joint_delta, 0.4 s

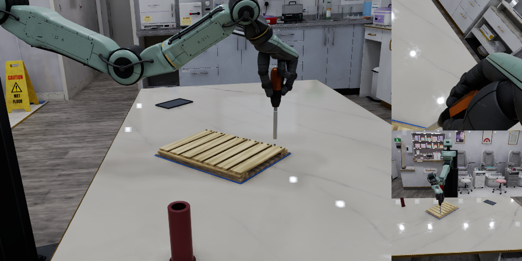R joints -1 59 61 25 -91 -37, 837 107 195, 0 1 -100, 72 70 1, 19, tips 20 36 148, 31 73 150, 7 76 150, -13 52 67. Torso joints 510. Base. Camera 870 -999 445, -23 92 -32, 97 22 -5

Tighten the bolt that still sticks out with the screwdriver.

R500493502500505498485t505538484i496478491m499480491r500500500 B500500500
